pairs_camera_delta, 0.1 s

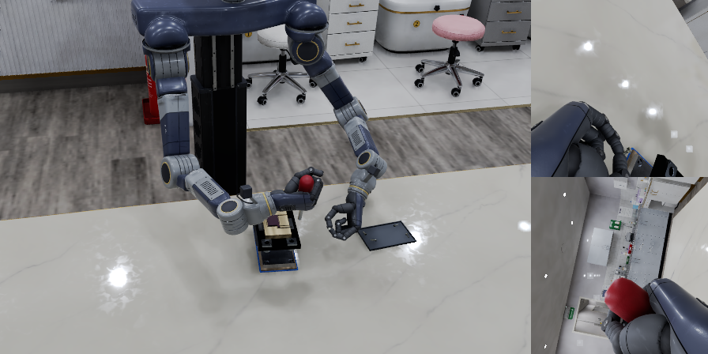R 128 -18 1476, 55 -77 33, 83 46 -33, 0, tips 35 63 103, 20 36 71, 6 36 68, -9 32 63, -22 31 60. L 168 146 1660, -90 41 -18, -43 -89 15, 0, tips 18 -40 106, 19 -52 108, 7 -45 63, -10 -43 56, -21 -42 51. Base. Camera 1149, 2 -82 -57

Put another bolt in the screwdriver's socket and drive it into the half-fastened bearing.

R: position x=-22 y=-26 z=+31 rotation rx=-7.5 ry=-3.5 rz=-4.0 thumb thumb_x=-1 thumb_y=+2 thumb_z=-1 index index_x=+2 index_y=+10 index_z=-16 middle middle_x=+0 middle_y=+9 middle_z=-12 ring ring_x=-1 ring_y=+11 ring_z=-9 little little_x=+1 little_y=+9 little_z=-12 | L: position x=+0 y=+0 z=+0 thumb thumb_x=+2 thumb_y=-16 thumb_z=-11 index index_x=+3 index_y=+15 index_z=-10 middle middle_x=+0 middle_y=+0 middle_z=+0 ring ring_x=+0 ring_y=+0 ring_z=+0 little little_x=+0 little_y=+0 little_z=+0 | base forward=+0 left=+0 turn_left=+0.0
